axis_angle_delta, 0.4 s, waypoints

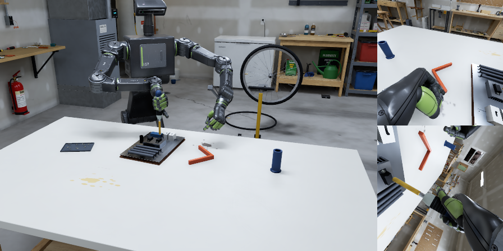R 596 -164 975, 61 -75 -26, 76 64 -7, 0, tips 65 97 77, 21 31 75, 5 28 63, -11 28 59, -27 38 70. L 638 96 857, -17 -62 -77, -98 15 10, 0, tips 21 -44 80, 17 -47 124, 6 -44 74, -10 -40 66, -22 -38 60. Base. Camera 2036 -600 1476, -86 37 -36, 39 92 0

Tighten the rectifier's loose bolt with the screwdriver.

right position: 2.3 -2.2 0.2; rotation: 0.84 0.55 0.00 0.2; gripper: 0.0; thumb: 0.0 -0.1 0.2; index: 0.0 0.0 -0.4; middle: 0.0 0.2 -0.4; ring: 0.0 0.2 -0.4; little: 0.0 0.1 -0.2
left position: 0.0 0.0 0.0; thumb: 0.0 0.0 0.0; index: 0.0 0.0 0.0; middle: 0.0 0.0 0.1; ring: 0.0 0.0 0.0; little: 0.0 0.0 0.0
base: 0.0 0.0 0.0
